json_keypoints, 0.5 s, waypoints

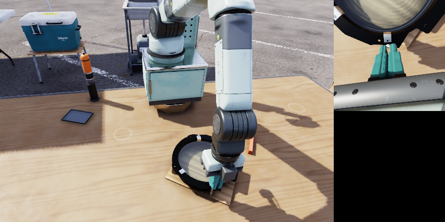R 525 19 84, 0 0 -100, -1 100 0, 6. Camera 814 -186 591, -77 16 -62, 18 98 2
{"arm": {"points": [524.8, 18.4, 204.4, 525.2, 5.7, 84.4, 524.8, 31.7, 84.4]}}

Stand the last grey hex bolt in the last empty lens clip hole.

{"arm": {"points": [519.7, 18.4, 200.9, 521.0, 8.4, 80.9, 520.6, 28.4, 80.9]}}
